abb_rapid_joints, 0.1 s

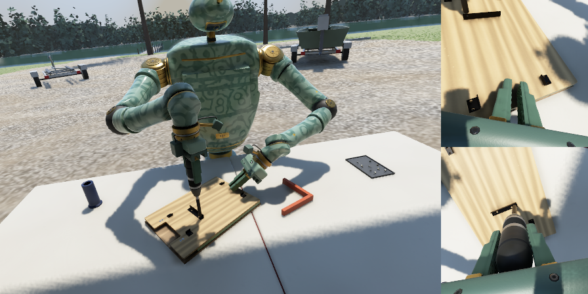R joints 78 24 -59 86 121 -140 -8, 550 -141 179, 0 0 -100, 91 42 0, 35. L joints 56 35 -78 101 94 -43 152, 434 -13 36, 4 -79 -61, -100 -5 0, 10. Torso joints 281. Base. Camera 1126 -124 534, -89 10 -44, 15 98 -9
T_ROB_R: MoveAbsJ [78.3,23.9,-59.3,85.8,121.4,-139.7,-8.2], vmax, fine, tool0;
T_ROB_R: g_MoveTo 35.4;
T_ROB_L: MoveAbsJ [55.9,35.0,-77.7,101.2,93.7,-43.1,152.1], vmax, fine, tool0;
T_ROB_L: g_MoveTo 9.8;
Set_torso [280.5];
Set_base [0.0,0.0,0.0];

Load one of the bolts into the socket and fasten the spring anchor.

T_ROB_R: MoveAbsJ [78.0,23.8,-59.1,85.9,120.8,-139.5,-8.5], vmax, fine, tool0;
T_ROB_R: g_MoveTo 0.4;
T_ROB_L: MoveAbsJ [55.8,34.9,-77.8,101.0,93.5,-43.2,152.1], vmax, fine, tool0;
T_ROB_L: g_MoveTo 9.9;
Set_base [0.1,0.2,0.0];
